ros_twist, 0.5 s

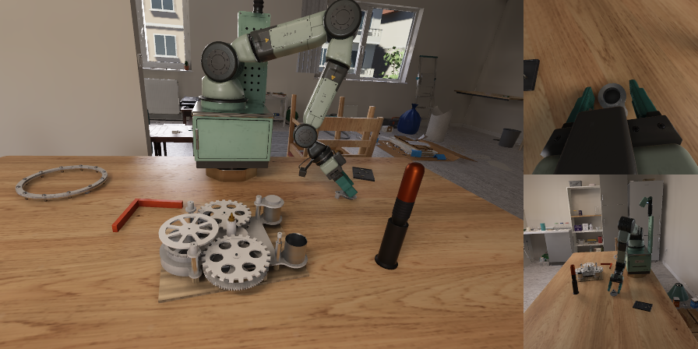R 221 366 796, 29 67 -68, 94 -33 7, 66. Camera 930 -52 1158, -90 16 -40, 15 99 6

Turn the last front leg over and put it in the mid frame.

twist: {linear: {x: 0.001, y: 0.001, z: -0.023}, angular: {x: 0.00, y: 0.00, z: 0.00}}
gripper: {position: 0.066}
